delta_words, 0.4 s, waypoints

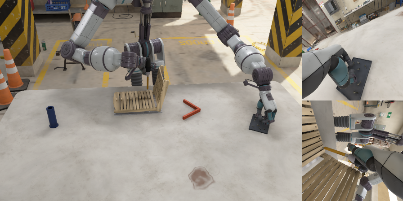R 48 798 1557, 88 46 11, -17 11 98, 0, tips 84 118 98, 32 61 102, 7 51 89. L 595 944 1248, -8 99 -9, -34 5 94, 1, tips 25 -43 133, 27 -74 135, 8 -54 93. Base. Camera 966, 0 54 84, 100 0 0

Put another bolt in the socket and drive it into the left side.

R down 1 near 1 tipaway 0t500500501i500499496m500502495 L right 0 tipaway 0 close 1t500500500i500500500m500500499 B500499500
